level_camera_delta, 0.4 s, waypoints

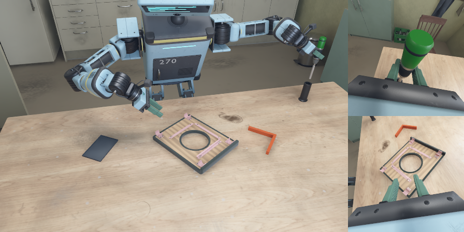R -71 697 962, 71 70 7, 9 0 -100, 40. L 723 603 1299, 83 55 7, 7 1 -100, 31. Base. Camera 876, -1 60 80, 100 1 0

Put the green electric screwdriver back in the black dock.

R500497499499500500500 L500508502499499499469 B500500500
